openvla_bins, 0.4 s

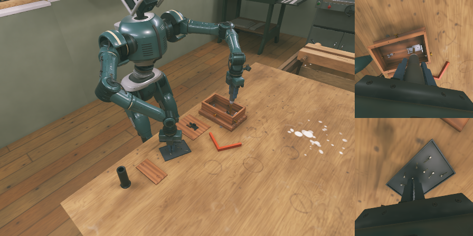R -29 163 1188, 5 76 64, 99 3 -12, 6. L 305 -131 1245, 4 76 65, 29 61 -74, 35. Base. Camera 905, -5 -76 -65

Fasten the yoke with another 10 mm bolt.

128 128 128 128 128 128 0 128 128 128 128 128 128 1 128 128 128
